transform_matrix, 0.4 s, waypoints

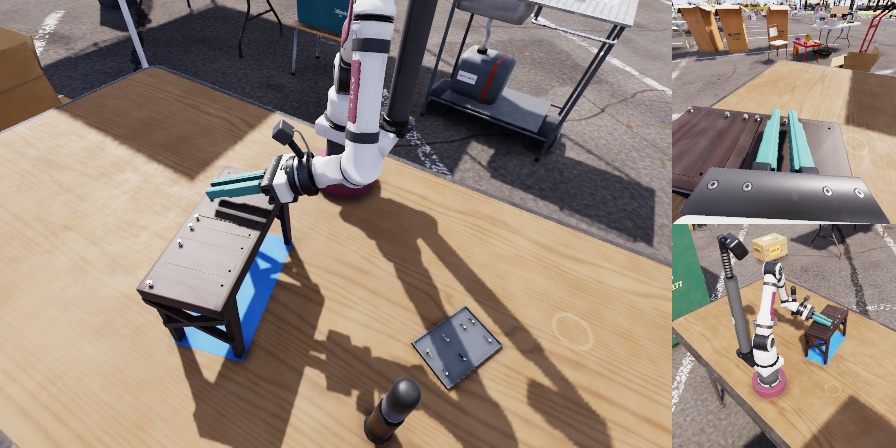R 369 -61 215, 41 -86 -32, -91 -40 -9, 11. Camera 645 293 619, -59 -28 -76, -49 87 7
matrix: 0.048 -0.912 0.407 0.369 -0.327 -0.399 -0.857 -0.061 0.944 -0.092 -0.317 0.215; gripper: 0.011

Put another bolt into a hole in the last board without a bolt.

matrix: -0.333 -0.849 0.410 0.380 -0.532 -0.191 -0.825 -0.033 0.779 -0.493 -0.388 0.247; gripper: 0.012
